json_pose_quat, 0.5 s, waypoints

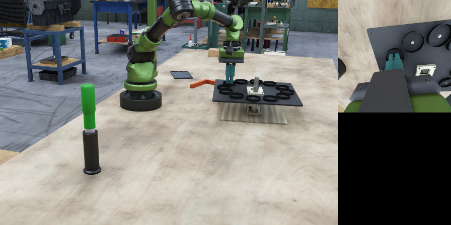R 333 122 106, -1 0 -100, 97 25 -1, 5. Camera 563 -1418 504, -28 90 -33, 95 30 1
{"arm": {"position": [0.333, 0.122, 0.106], "rotation": [0.002, -0.613, -0.790, 0.001], "gripper": 0.005}}

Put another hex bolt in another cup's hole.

{"arm": {"position": [0.334, 0.122, 0.103], "gripper": 0.000}}
